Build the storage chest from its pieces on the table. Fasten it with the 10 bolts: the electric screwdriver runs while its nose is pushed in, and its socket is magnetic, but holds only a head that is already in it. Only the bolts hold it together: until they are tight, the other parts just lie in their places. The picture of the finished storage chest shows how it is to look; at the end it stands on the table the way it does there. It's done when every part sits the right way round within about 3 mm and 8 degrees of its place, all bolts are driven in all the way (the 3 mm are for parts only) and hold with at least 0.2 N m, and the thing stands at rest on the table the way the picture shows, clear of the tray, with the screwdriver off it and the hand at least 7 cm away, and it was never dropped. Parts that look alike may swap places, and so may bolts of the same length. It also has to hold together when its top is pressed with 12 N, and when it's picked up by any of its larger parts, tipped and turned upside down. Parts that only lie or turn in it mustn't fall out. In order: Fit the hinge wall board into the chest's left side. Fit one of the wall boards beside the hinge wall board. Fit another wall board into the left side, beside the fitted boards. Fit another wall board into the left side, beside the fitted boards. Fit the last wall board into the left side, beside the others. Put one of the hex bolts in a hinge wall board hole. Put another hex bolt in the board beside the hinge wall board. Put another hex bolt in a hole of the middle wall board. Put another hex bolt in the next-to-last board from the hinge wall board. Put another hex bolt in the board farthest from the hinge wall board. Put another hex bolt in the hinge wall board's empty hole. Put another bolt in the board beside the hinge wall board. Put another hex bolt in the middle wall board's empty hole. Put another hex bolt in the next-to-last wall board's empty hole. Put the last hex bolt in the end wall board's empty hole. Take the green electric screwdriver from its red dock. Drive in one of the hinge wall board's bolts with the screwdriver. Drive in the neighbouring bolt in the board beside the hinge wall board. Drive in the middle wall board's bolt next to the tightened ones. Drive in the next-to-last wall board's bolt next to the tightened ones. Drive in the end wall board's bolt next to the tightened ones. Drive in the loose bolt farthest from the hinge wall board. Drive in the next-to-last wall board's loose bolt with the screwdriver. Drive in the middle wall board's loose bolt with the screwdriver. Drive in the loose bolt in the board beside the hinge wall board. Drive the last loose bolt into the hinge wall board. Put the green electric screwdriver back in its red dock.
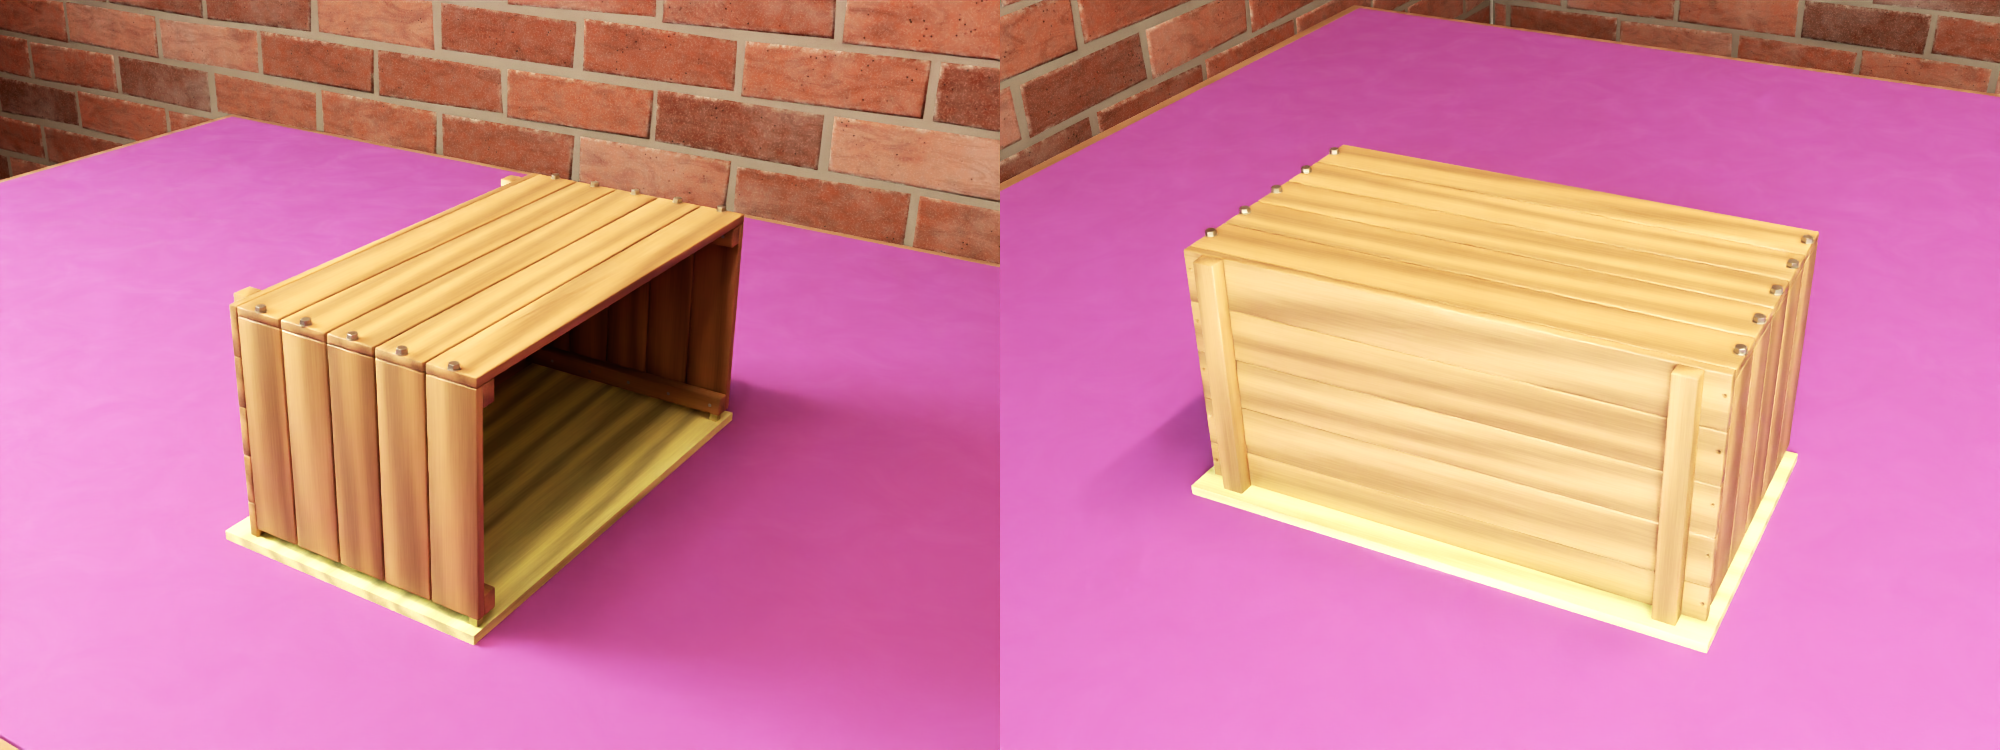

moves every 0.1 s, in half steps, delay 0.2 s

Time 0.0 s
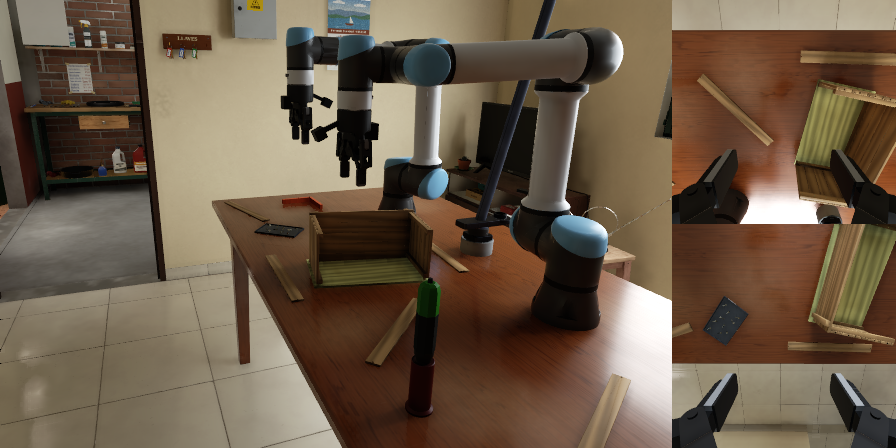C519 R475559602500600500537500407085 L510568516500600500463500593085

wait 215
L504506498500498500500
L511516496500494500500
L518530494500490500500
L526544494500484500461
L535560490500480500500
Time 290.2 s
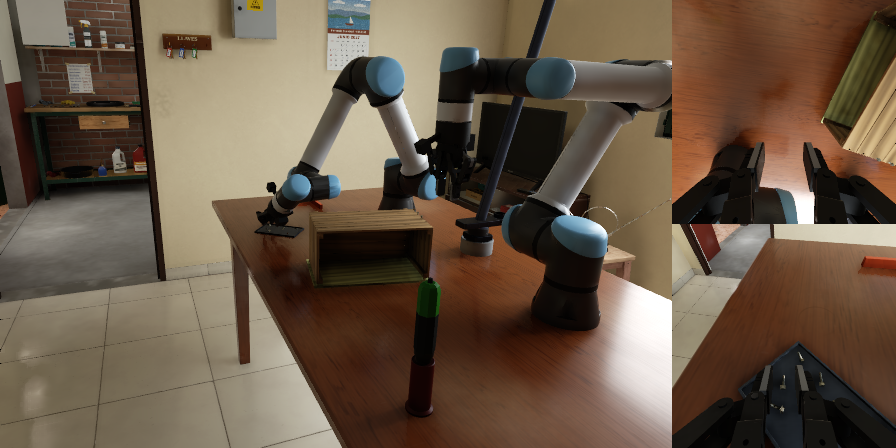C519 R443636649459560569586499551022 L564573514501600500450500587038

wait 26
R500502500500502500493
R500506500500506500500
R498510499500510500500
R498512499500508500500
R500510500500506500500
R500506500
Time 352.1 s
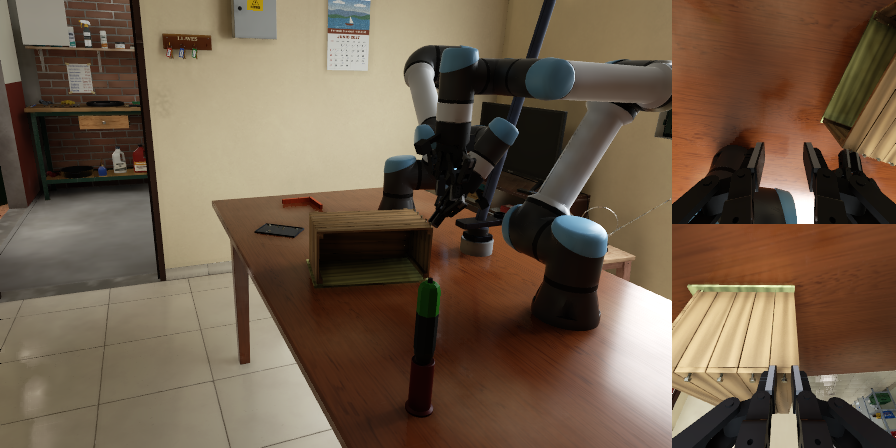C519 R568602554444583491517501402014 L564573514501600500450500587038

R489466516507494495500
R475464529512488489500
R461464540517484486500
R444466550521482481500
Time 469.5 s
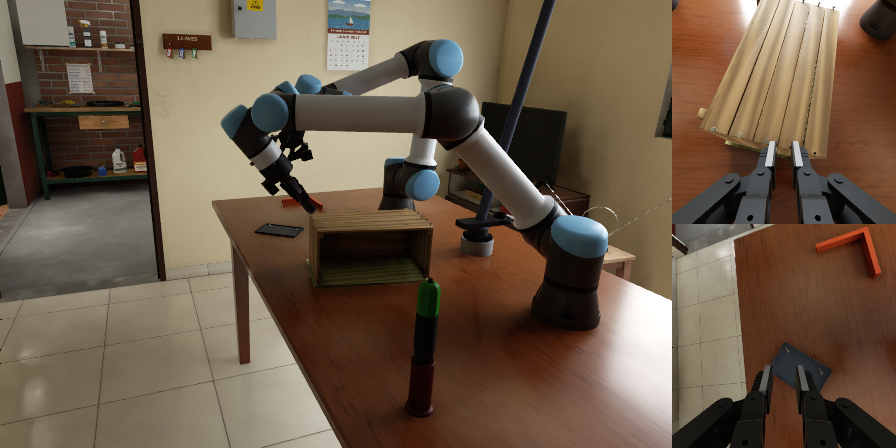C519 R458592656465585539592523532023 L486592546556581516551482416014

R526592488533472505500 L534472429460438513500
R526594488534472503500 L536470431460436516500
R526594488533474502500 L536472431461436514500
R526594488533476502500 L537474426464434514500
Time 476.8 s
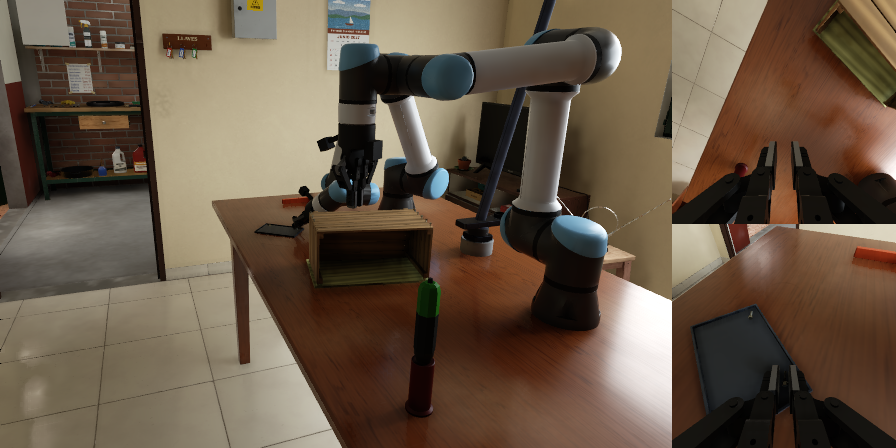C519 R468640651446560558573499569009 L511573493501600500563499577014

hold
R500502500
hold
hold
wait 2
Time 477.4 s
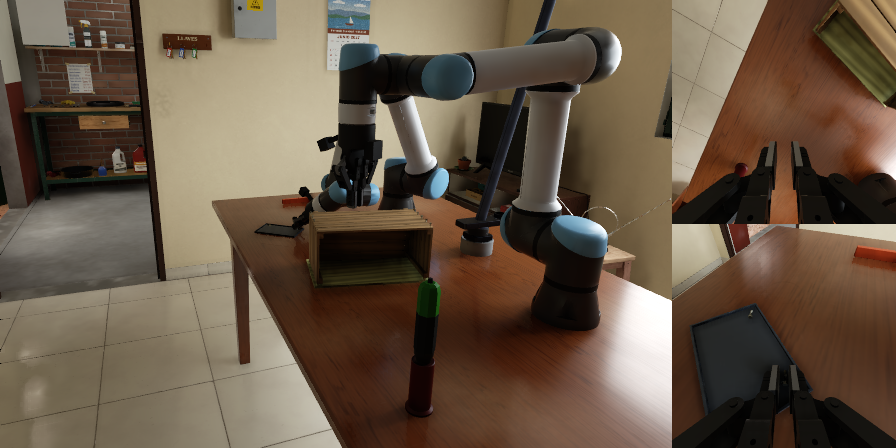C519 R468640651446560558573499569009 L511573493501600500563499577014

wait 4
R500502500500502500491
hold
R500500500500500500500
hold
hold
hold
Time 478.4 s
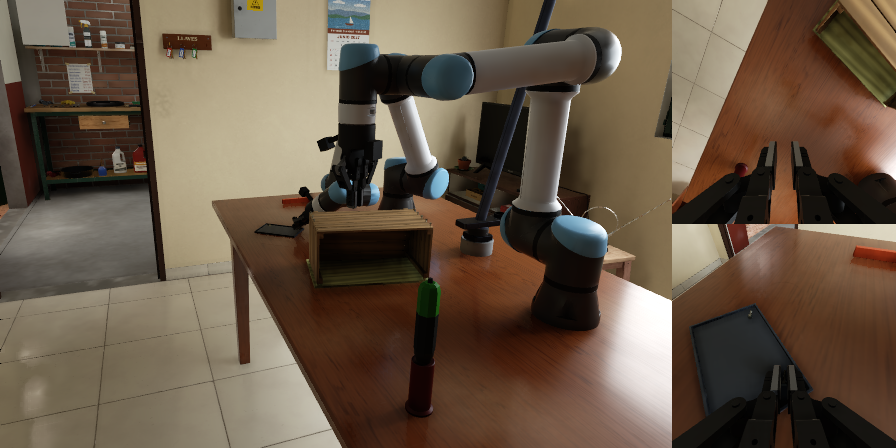C519 R468640651446560559573499568006 L511573493501600500563499577014

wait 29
R499498502
R499492502
R497484497500500497500
R495474488500498494500
R490466475499496489500
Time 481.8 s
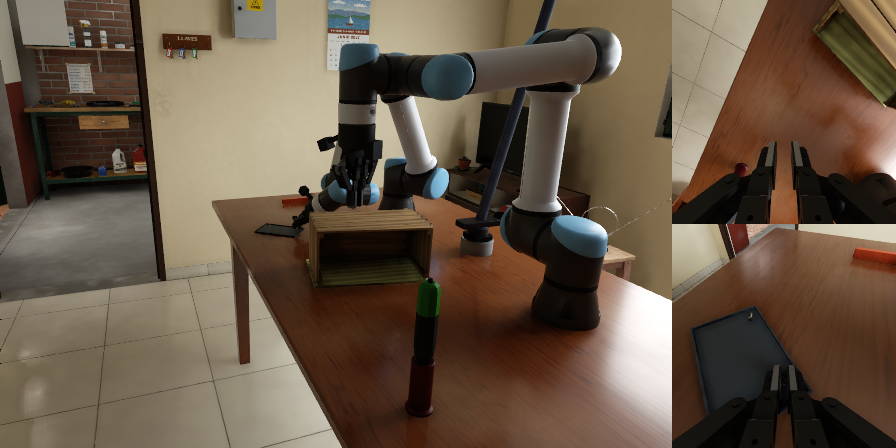C519 R468638650446561559573498568006 L511573493501600500563499577014

R483462459498494480500
R476460442497492473500
R471460430495490466500
R469466423494488464500
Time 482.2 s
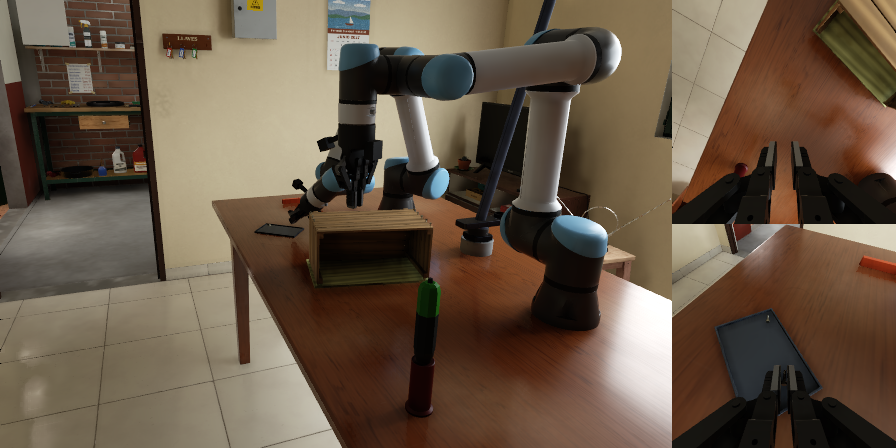C519 R463629640454569555568488572006 L511573493501600500563499577014

R474468417493486462500
R485468413491486461500
R495468411491486461500
R504468409490484462500
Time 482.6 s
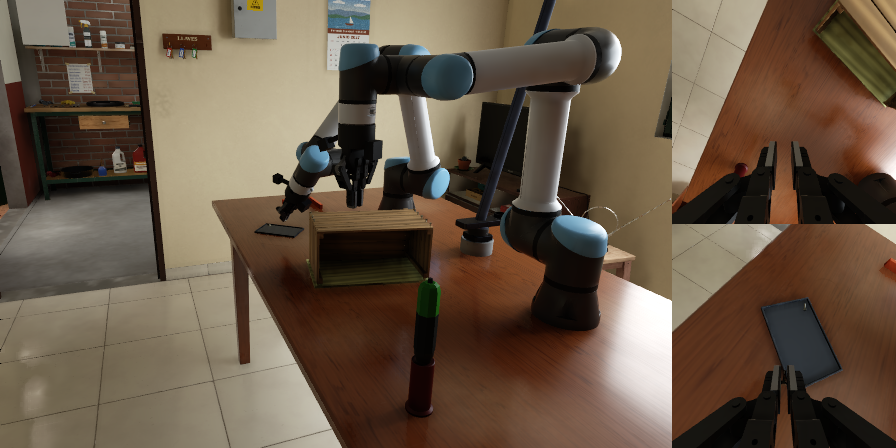C519 R459623624468581549557475578006 L511573493501600500563499577014

R510464406487484463500
R514462404487482463500
R515464405487482463500
R518466405486482461500
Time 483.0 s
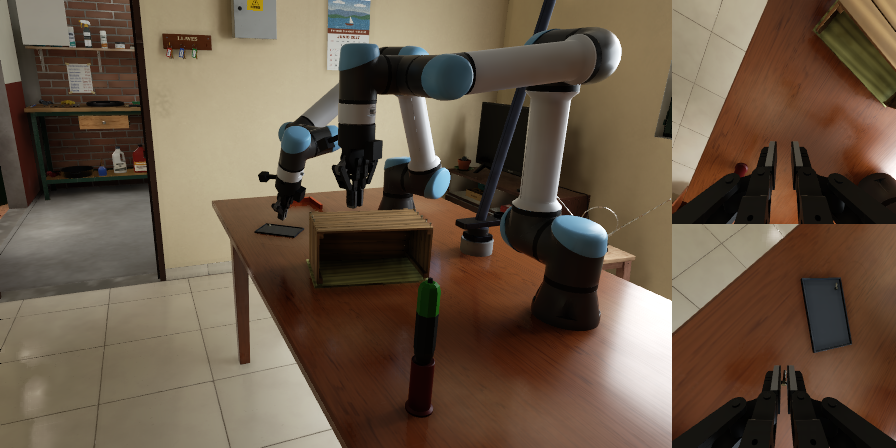C519 R461615603486591540538468587006 L511573493501600500563499577014

R518466405486482461500
R517466407484482463500
R517468409483482464500
R523470409482482466500
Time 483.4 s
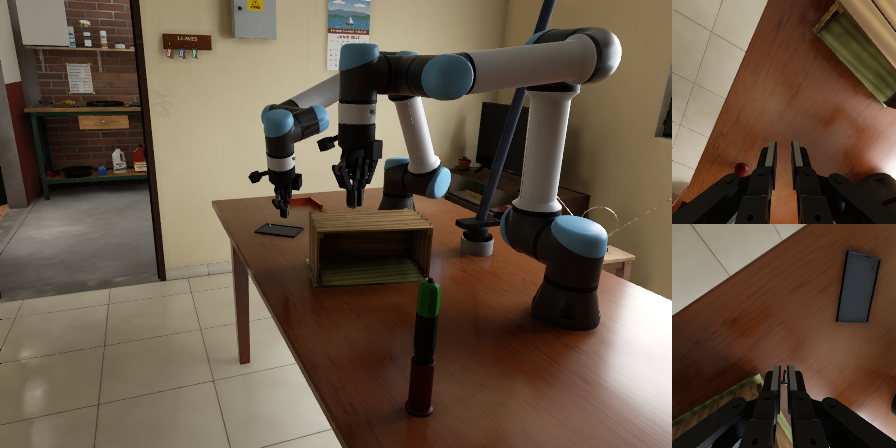C519 R465607583507595530517469594006 L511573493501600500563499577014

R533470415480484467500
R542470420479484466500
R549470424478482468500
R554478431479484469500
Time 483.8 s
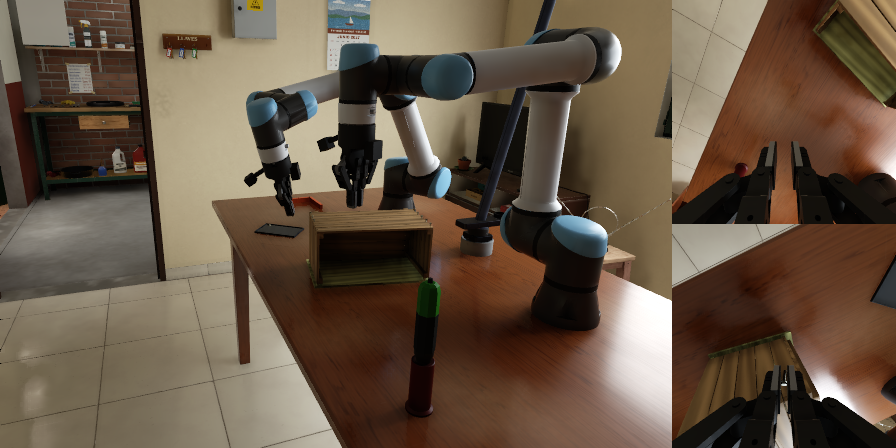C519 R472599564527595519498481598006 L511573493501600500563499577014

R551490441482486474500
R539502454484490479500
R525510468489494485500
R515516479492496491500
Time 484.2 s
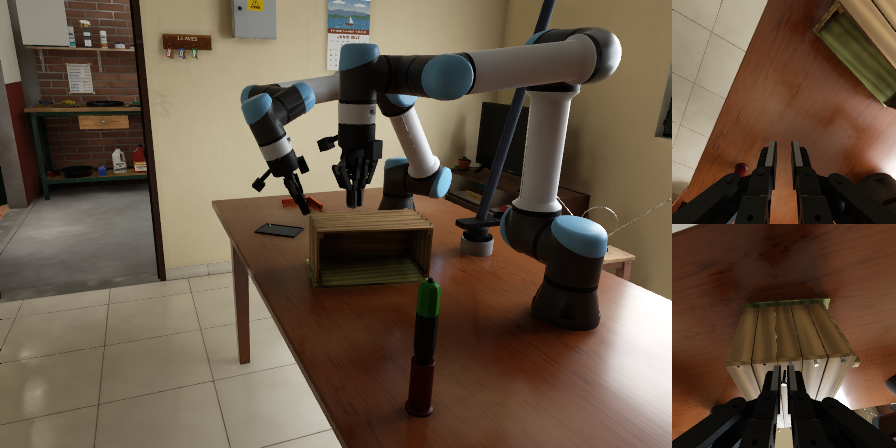C519 R483596551543590510484497599006 L510573493501600500563499577014

R508518491
R503514497
hold
hold
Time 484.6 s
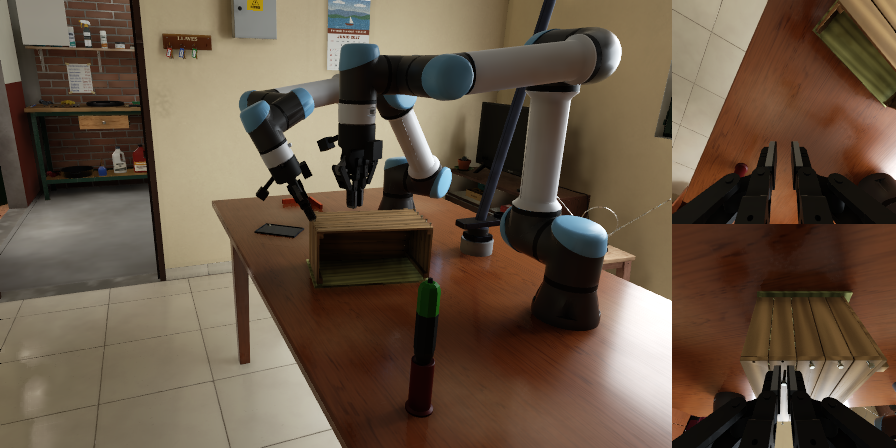C519 R485599549546588508483500599006 L511573493501600500563499577014

hold
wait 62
R500504500497500500500
R500506500494500498500
R500508500494500498500
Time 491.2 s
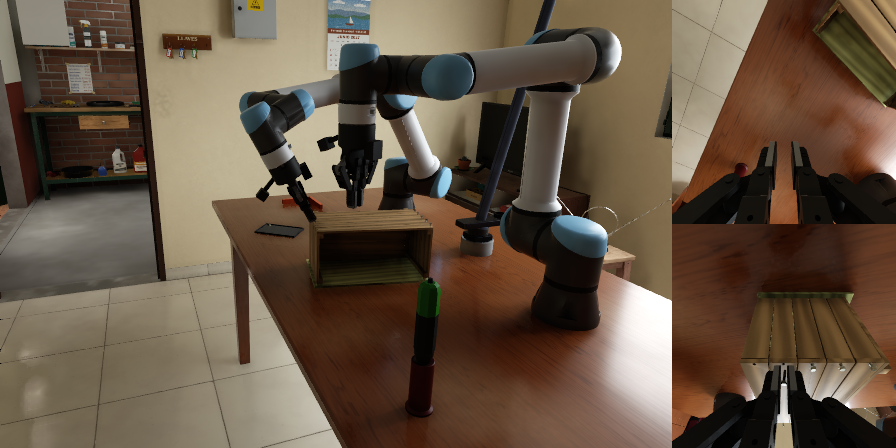C519 R485599549546589507483501599006 L511573493501600500563499577014

R500508500496500499500
R500508500497500500500
hold
R500502500
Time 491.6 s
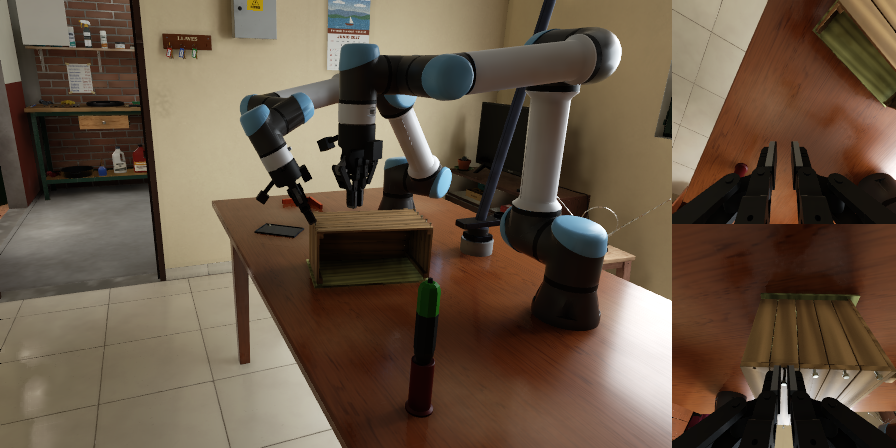C519 R485601549547588505483504598006 L511573493501600500563499577014

R500504500
hold
hold
hold
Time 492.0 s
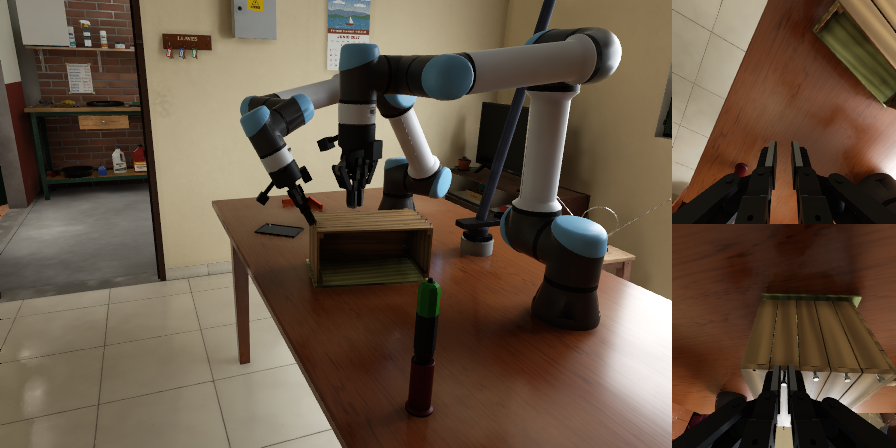C519 R485602549547588504483504598006 L511573493501600500563499577014

hold
R499502502
R499504502
hold
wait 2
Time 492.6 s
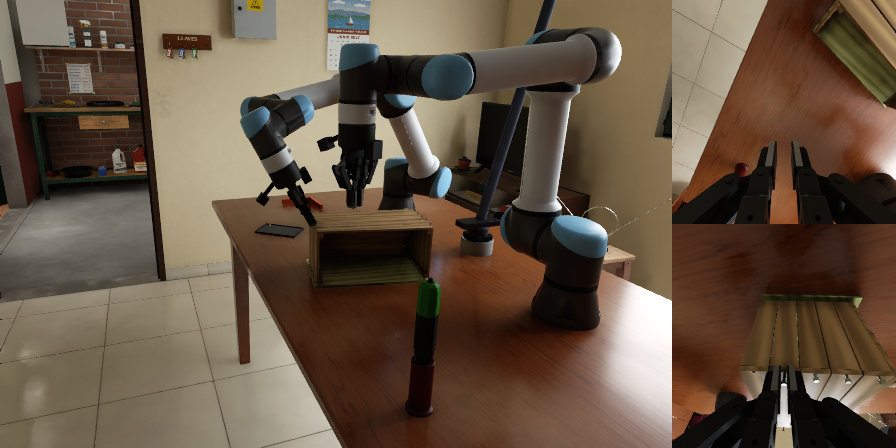C519 R485602549547588504483504598006 L511573493501600500563499577014

hold
hold
hold
hold
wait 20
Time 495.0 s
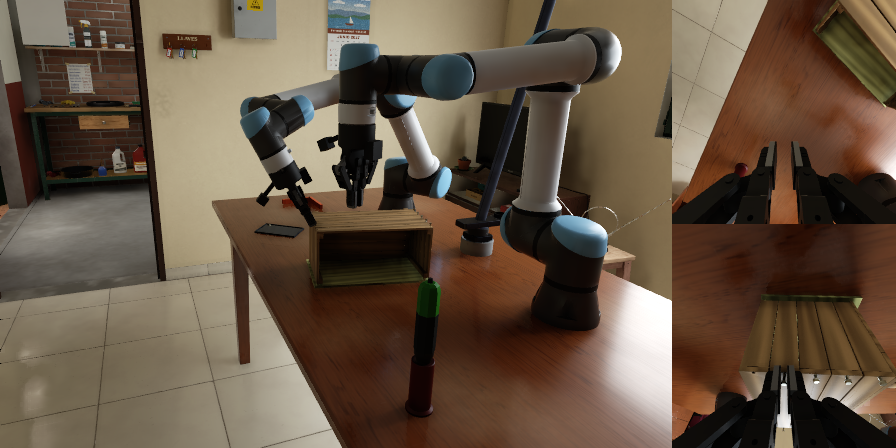C519 R485602549547588504483504598006 L511573493501600500563499577014

hold
hold
hold
hold
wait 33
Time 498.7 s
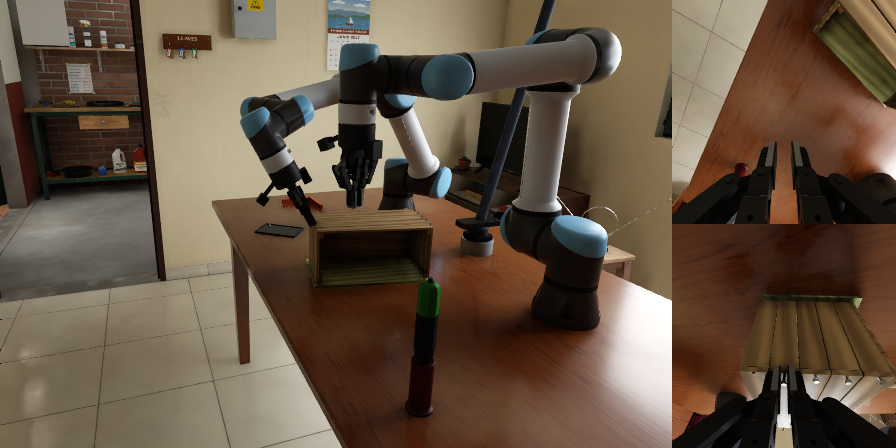C519 R485602549547588504483504598006 L511573493501600500563499577014

hold
hold
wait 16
R500500500500500500514
R500500500500500500508
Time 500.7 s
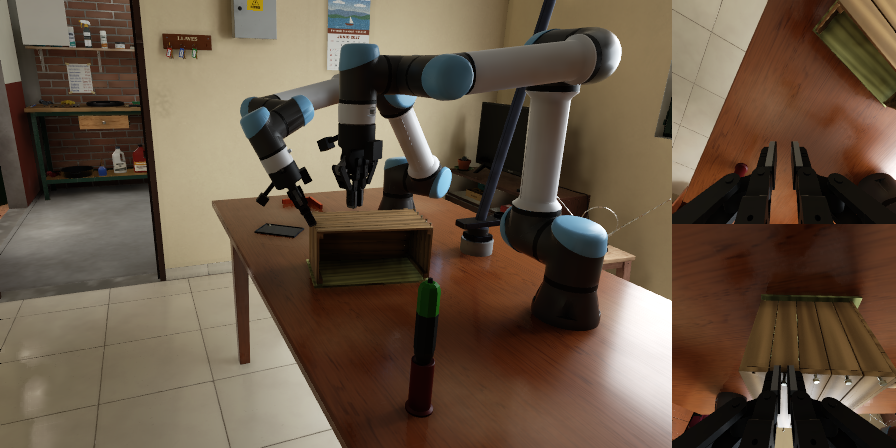C519 R485602549547588504483504598006 L511573493501600500563499577014

hold
hold
hold
hold
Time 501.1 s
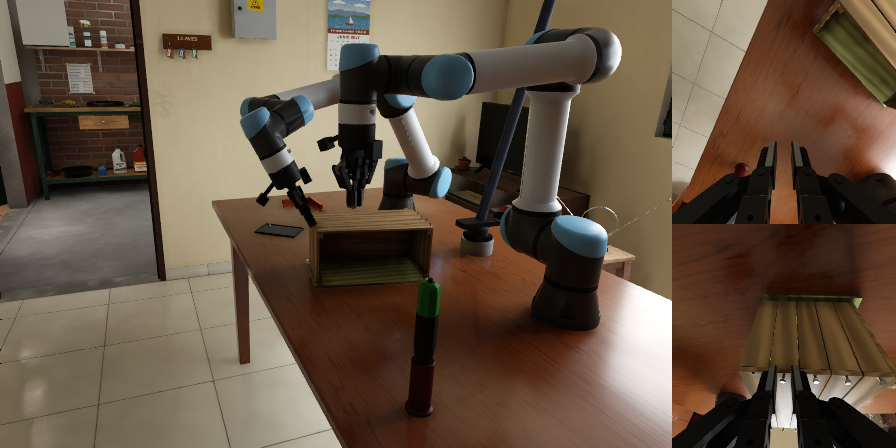C519 R485602549547588504483504598014 L511573493501600500563499577014

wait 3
R498496499
R497490500
R494482500
R492476503
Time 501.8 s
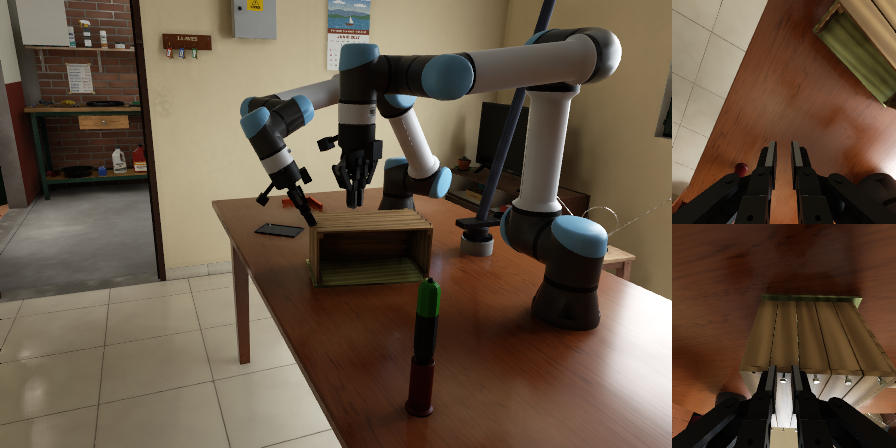C519 R485601549547588504483504598014 L511573493501600500563499577014

R484478510503504503500
R474482518505508504500
R460490529506514505500
R449500538509518508500
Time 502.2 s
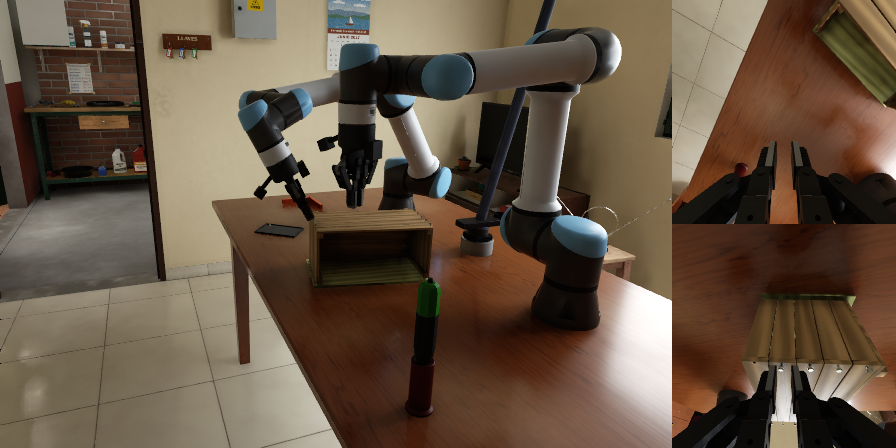C519 R481597551545589504486502599014 L510573493501600500563499577014

R439514550512524510500
R434524559514526512508
R433530569512528513500
R442530574512528513500
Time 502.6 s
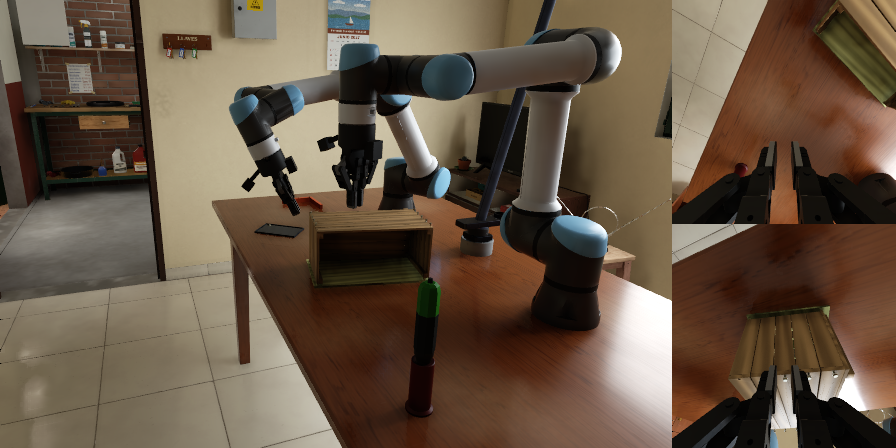C519 R468599561540592505503494600024 L511573493501600500563499577014

R449526578511528512500
R455528583510530513500
R461528588511530515500
R467530590511528515500
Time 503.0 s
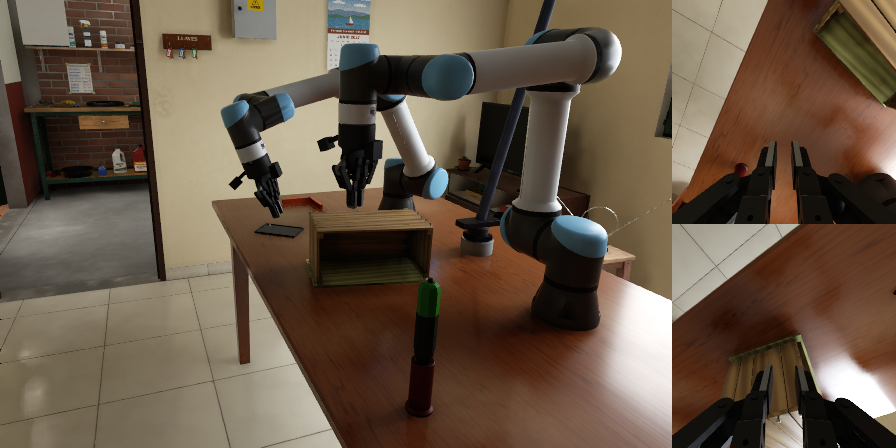C519 R458605576534594504523488597022 L511573493501600500563499577014

R469532592510528513500
R470530590507530514500
R470532590507530514500
R471530586508530515500
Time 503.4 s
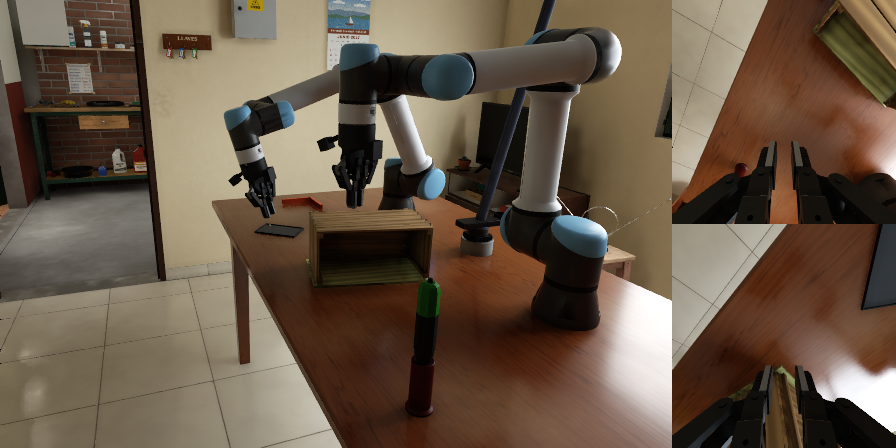C519 R450611596525597504545484588022 L510573493501600500563499577014

R470530587508530515500
R471528589507530514500
R476530590505530512500
R481530587505530512500
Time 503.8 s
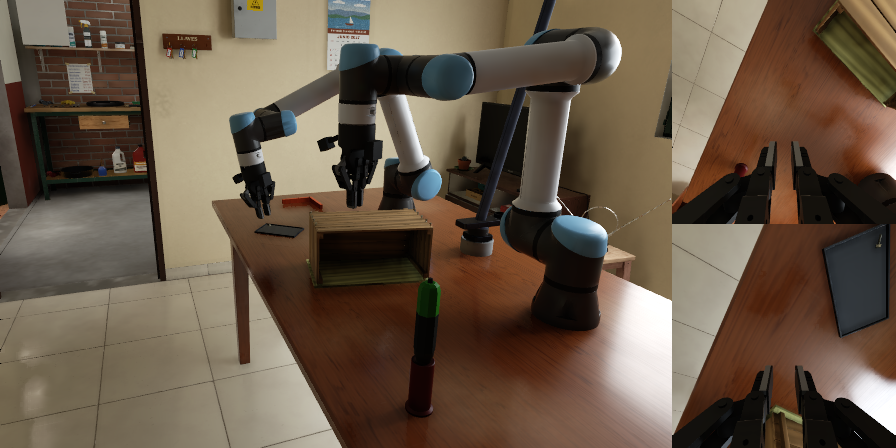C519 R444618615517599504565486574022 L511573493501600500563499577014

R490528589504530514500
R500526589504530514500
R507526587504530514500
R511528586502528513500
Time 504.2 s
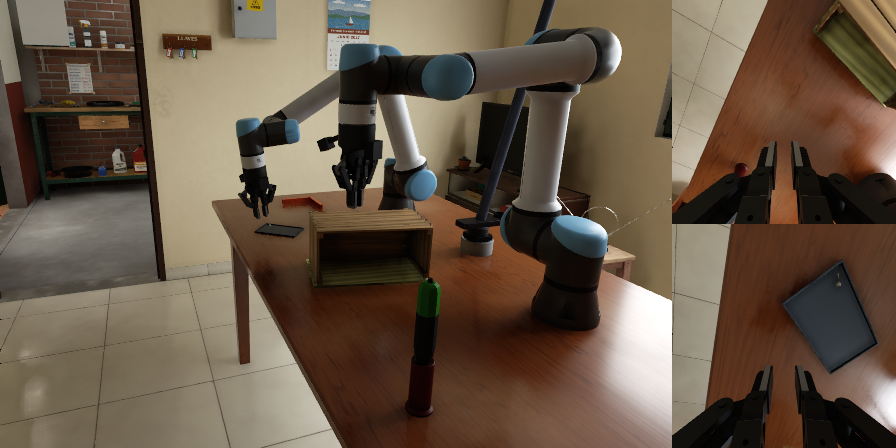C519 R440624635509600504582491557022 L511573493501600500563499577014

R512532576502524510500
R512536563501520508500
R509534542502514507500
R505528528502510504500
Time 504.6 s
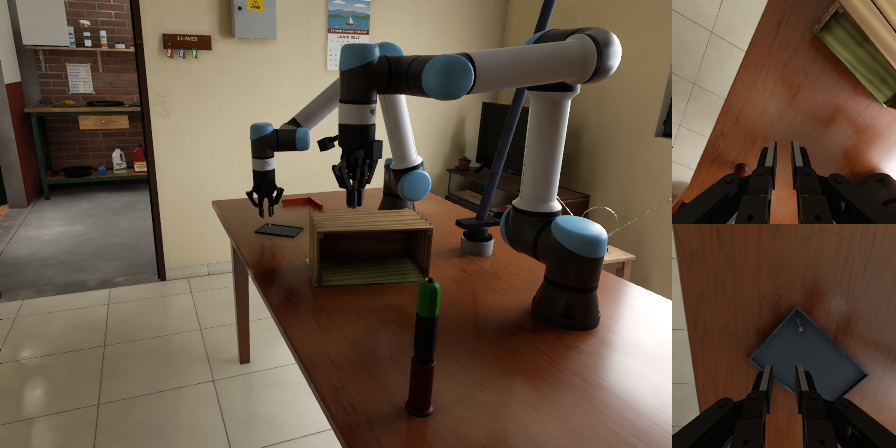C519 R442631652502600504592497539022 L511573493501600500563499577014

R502520513
R502514504
R500508500
hold
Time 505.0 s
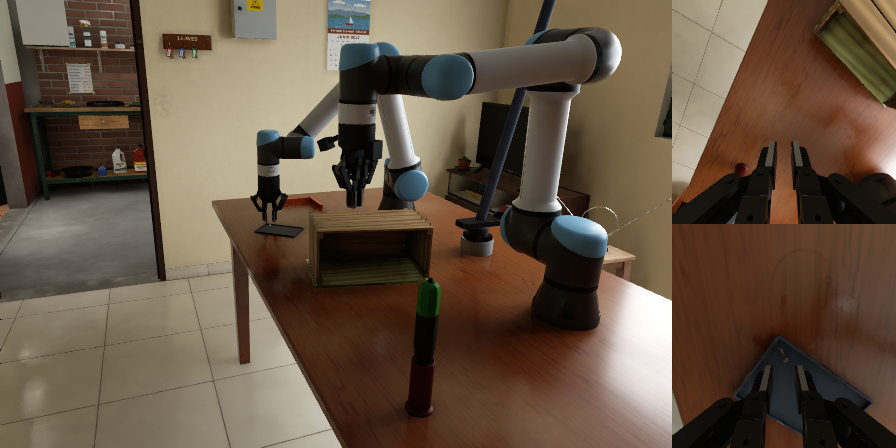C519 R444637658499600505594499533022 L510573493501600500563499577014

hold
hold
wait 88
R500500500500500500490
R503502500
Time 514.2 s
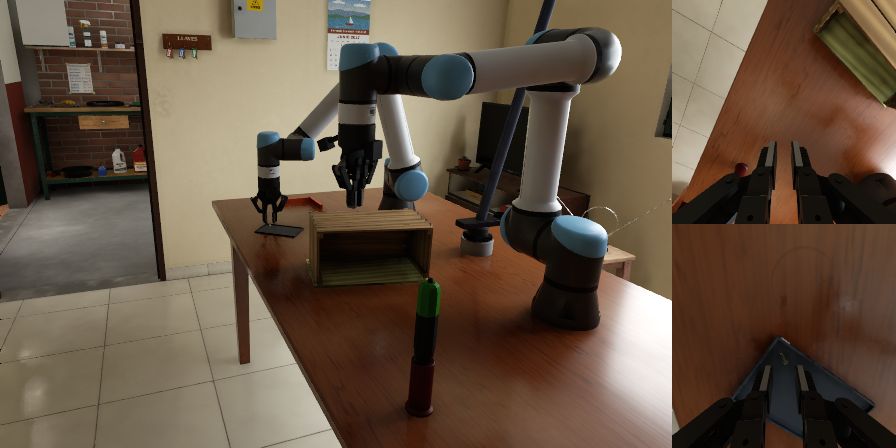C519 R444637658499600505594499533022 L511573493501600500563499577014

R503506500
R503508500
R502508501
R500508500
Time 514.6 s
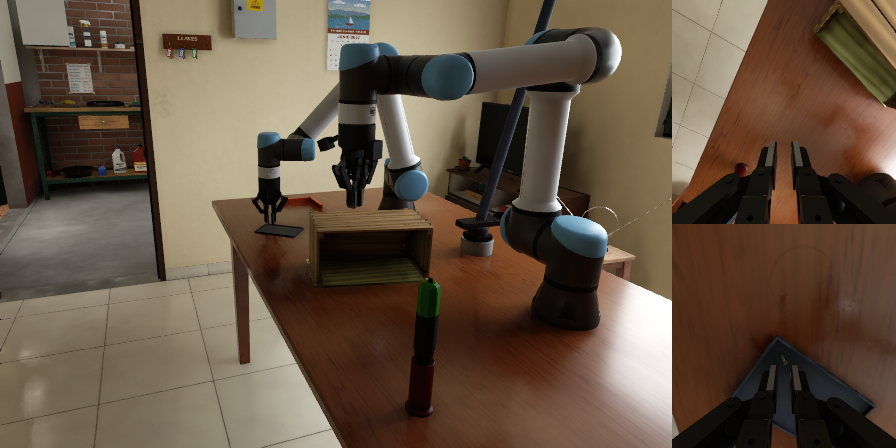C519 R444638658499600505594499533012 L511573493501600500563499577014

R500508500
R500506500
R500504500
R500504500
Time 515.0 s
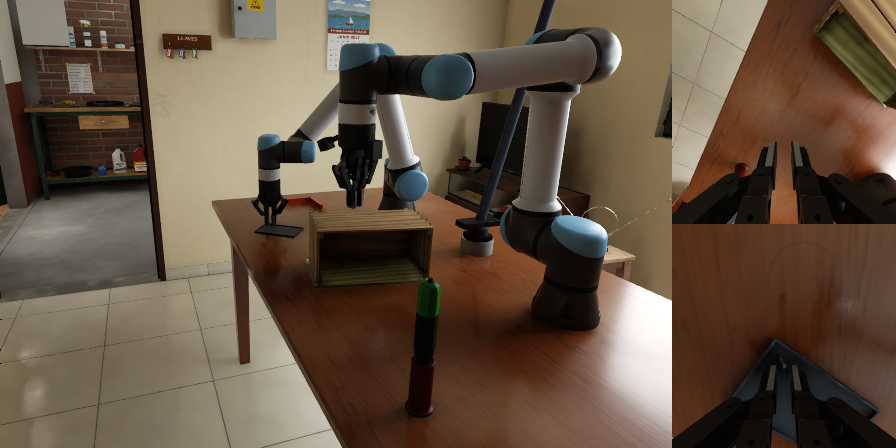C519 R444640658499600505594499533012 L511573493501600500563499577014

R500504500
R500504500
hold
R500504500
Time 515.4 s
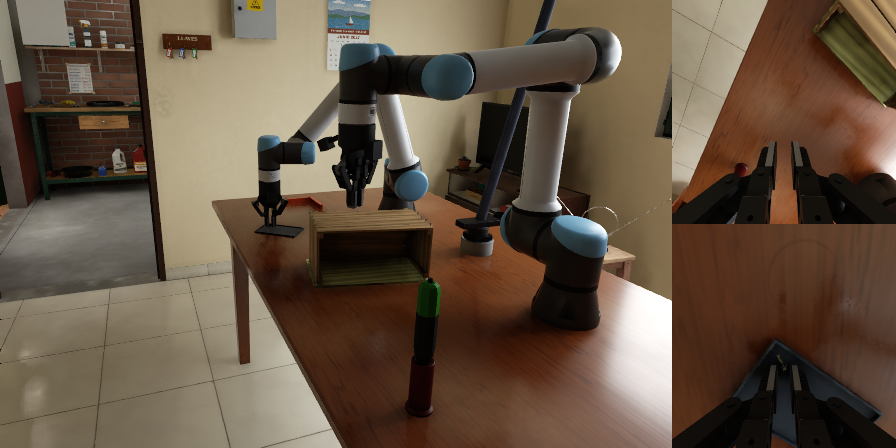C519 R444641658499600505594499533012 L511573493501600500563499577014

hold
hold
hold
hold
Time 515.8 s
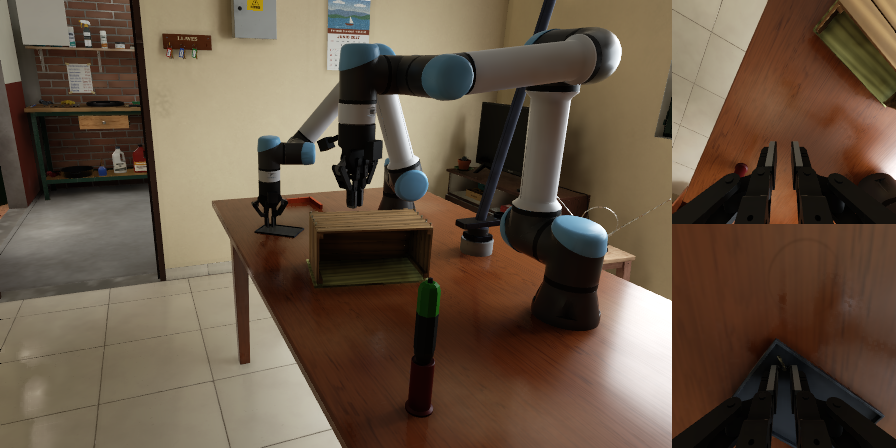C519 R444641658499600505594499533012 L511573493501600500563499577014

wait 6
R500502500500500500495
hold
R502502501
R502500501
R500500500500500500497
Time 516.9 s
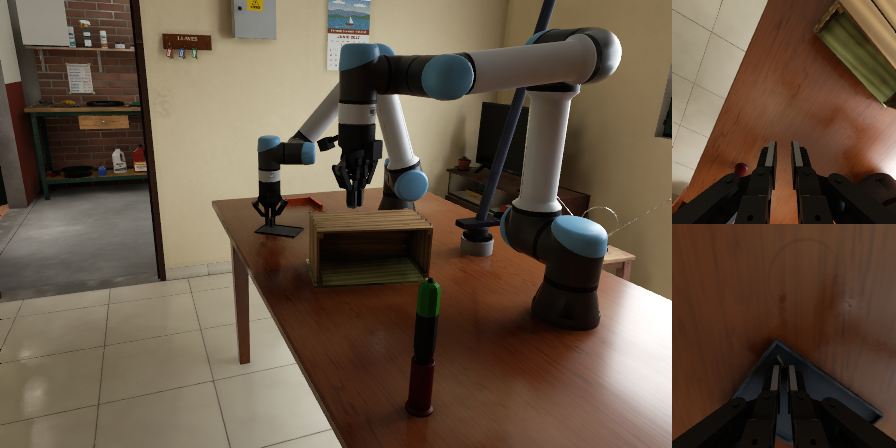C519 R444641658499600505594499533007 L511573493501600500563499577014

hold
hold
hold
hold
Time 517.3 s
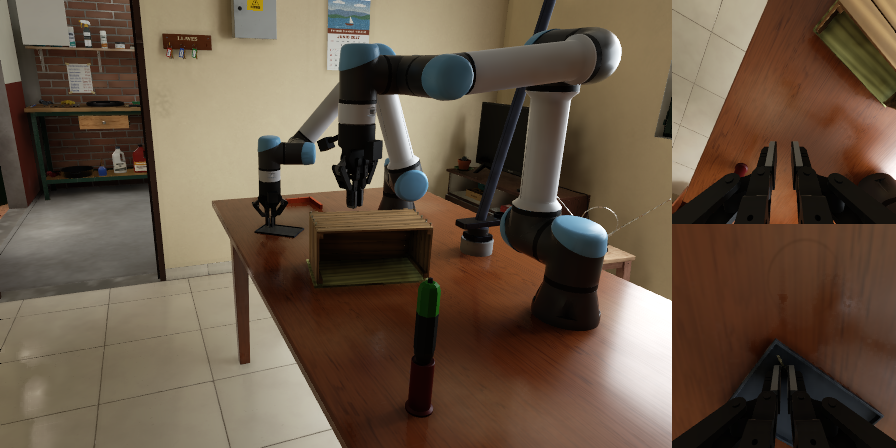C519 R444641658499600505594499533006 L511573493501600500563499577014

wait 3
R503498497
R504496495
R506494490
R509494484
R509496484
R508500488
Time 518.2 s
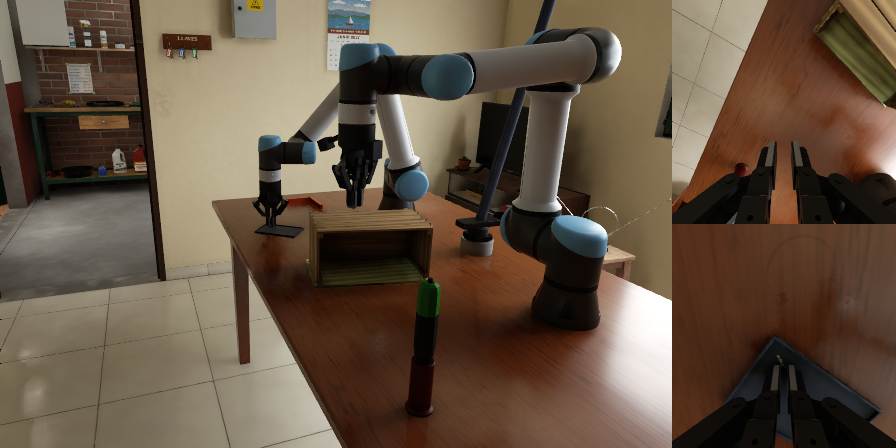C519 R445640656499600505594499533006 L511573493501600500563499577014

R505500491
hold
R500500500
hold
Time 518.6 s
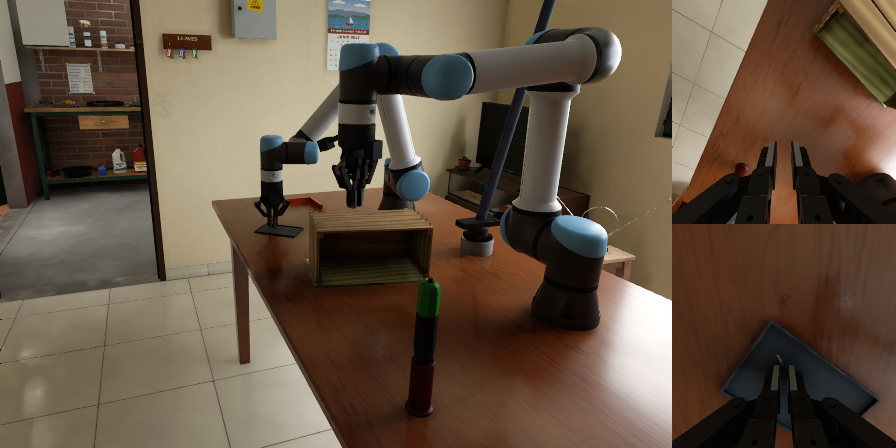C519 R446640654499600505594499533006 L511573493501600500563499577014

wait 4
R500502500
R500504500
R500504500
R500504500
R500504500
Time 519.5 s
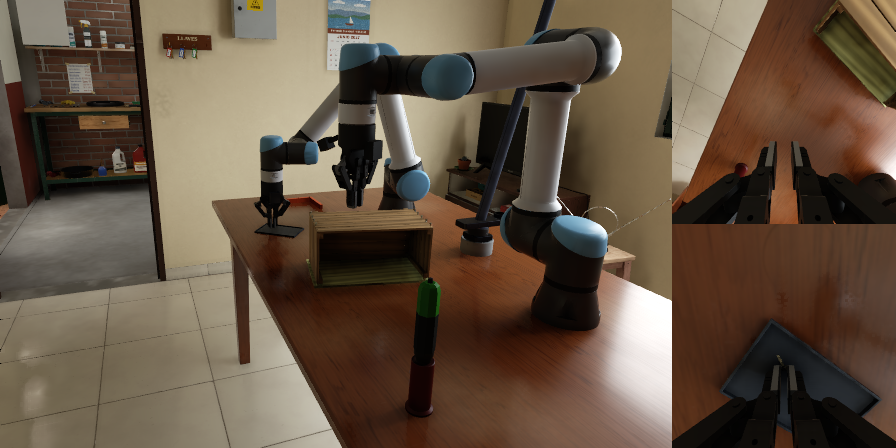C519 R446640654499600505594499533006 L511573493501600500563499577014

R500504500
hold
R500504500
hold
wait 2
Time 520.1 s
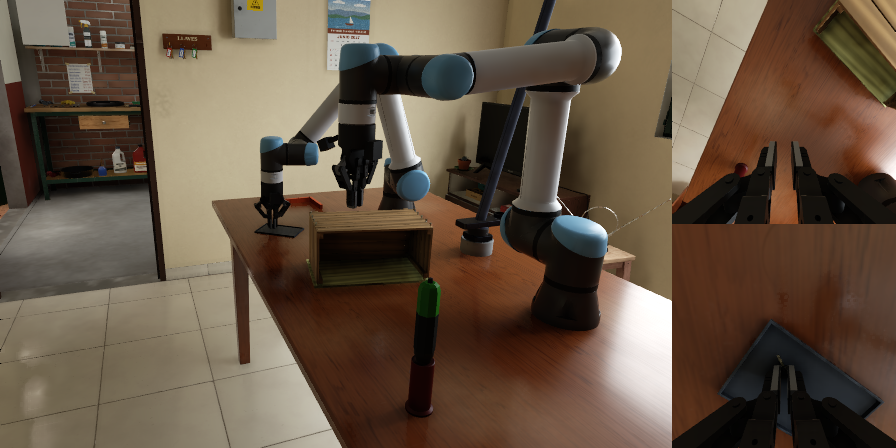C519 R446641654499600505594499533006 L511573493501600500563499577014

hold
hold
hold
R500504500500500500514
R500502500
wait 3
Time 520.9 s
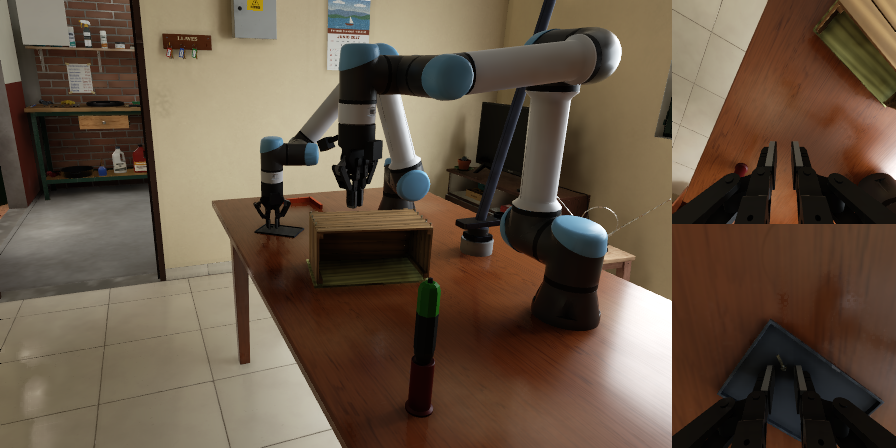C519 R447641654499600505594499533020 L511573493501600500563499577014

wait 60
R498500499
R498498499503498503500
R500494500506496505500
R500490503514490512500
R500490503521484518505
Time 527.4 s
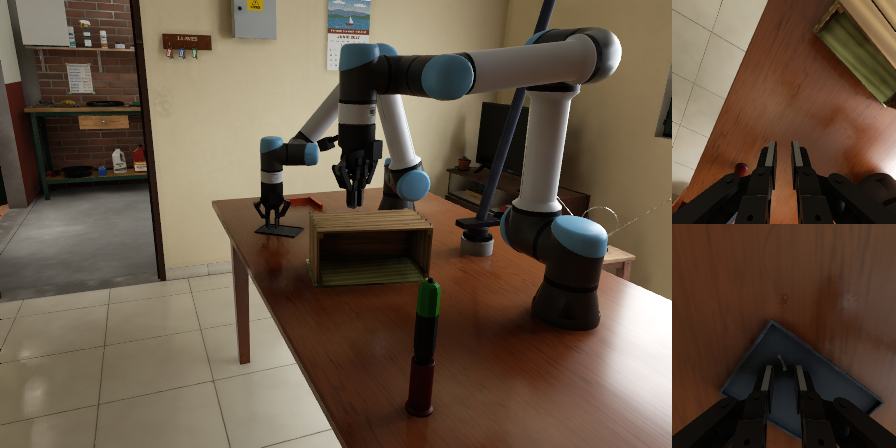C519 R446641653498600506594500534020 L511573493501600500563499577014

R500490503530478526500
R499490504539474531496
R499492504545470533500
R500492503549470534500
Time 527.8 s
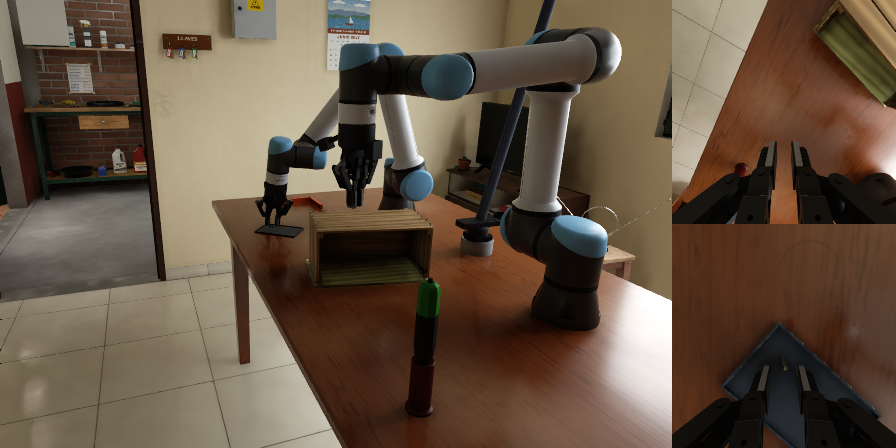C519 R446638654481595522588507547025 L511573493501600500563499577014

R500494503551472533500
R500496503548478528500
R500500503540482521500
R500502503528488516500
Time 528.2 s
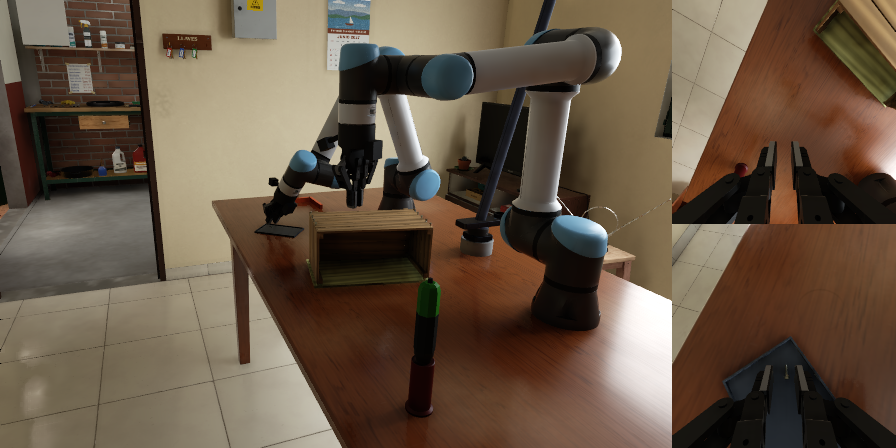C519 R446636655450573548572504569022 L511573493501600500563499577014

R500504503519494511500
R500504500510496506500
hold
R500502500
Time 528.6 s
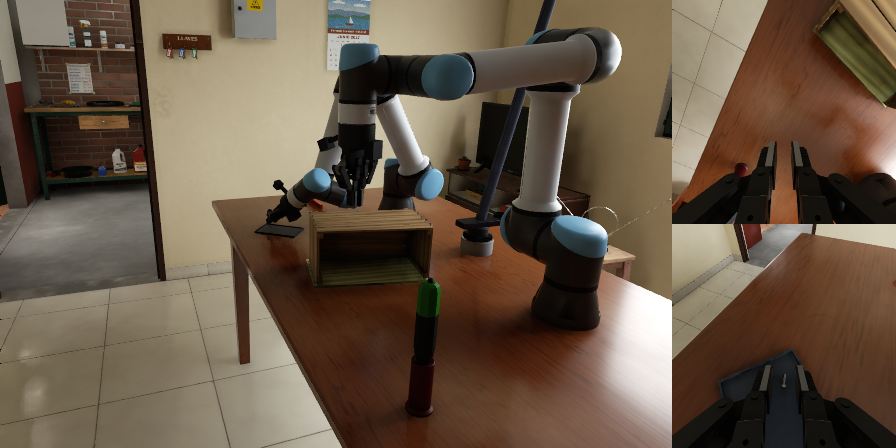C519 R446637655442561554568500573022 L511573493501600500563499577014

hold
hold
hold
hold
